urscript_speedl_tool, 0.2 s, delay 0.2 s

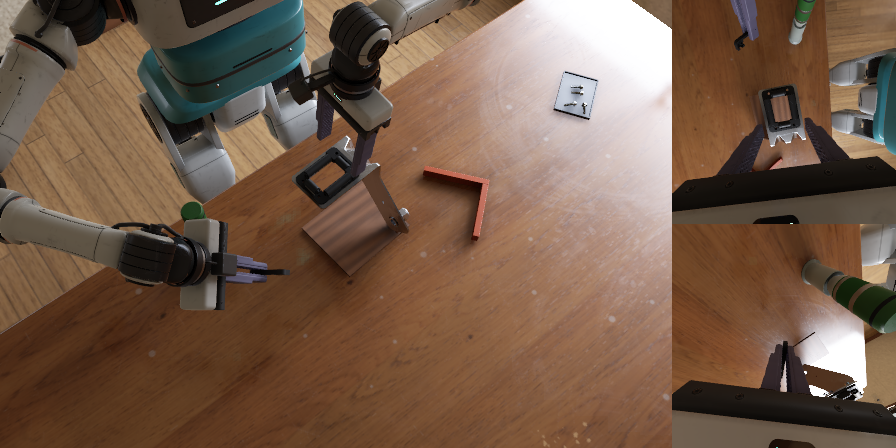R -133 938 394, 43 86 28, 1 -31 95, 8. L 6 828 564, -9 100 1, -63 -6 77, 76. Base. Camera 1828, 0 89 46, 100 0 0

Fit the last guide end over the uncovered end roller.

speedl(in_tool([-0.105, 0.062, -0.024, -0.11, -0.39, -1.15]), a=5) # right
rq_move(242) # right
speedl(in_tool([0.105, -0.035, -0.148, -0.39, 0.47, 0.26]), a=5) # left
rq_move(78) # left
set_base([0.000, 0.000, 0.00])
